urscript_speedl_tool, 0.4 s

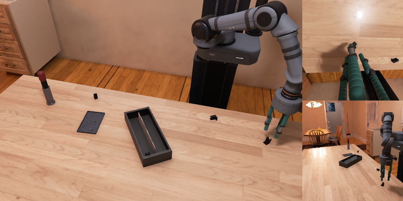R 535 810 760, 0 100 0, -87 0 -49, 46. Base. Camera 886, 0 64 77, 100 1 0

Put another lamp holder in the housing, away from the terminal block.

speedl(in_tool([0.003, 0.003, 0.056, 0.00, 0.00, 0.00]), a=5)
rq_move(195)
set_base([0.000, 0.000, 0.000])
